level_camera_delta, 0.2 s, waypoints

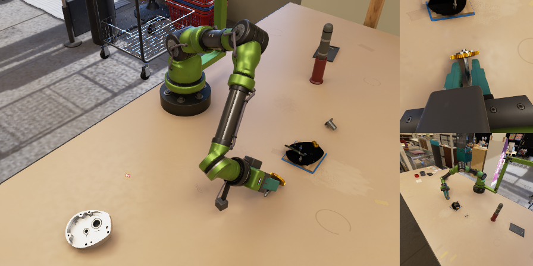R 183 813 717, 68 66 32, 64 -31 -70, 20. Camera 841, 0 66 75, 100 0 0

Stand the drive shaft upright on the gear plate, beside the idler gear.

R502504501500498500496
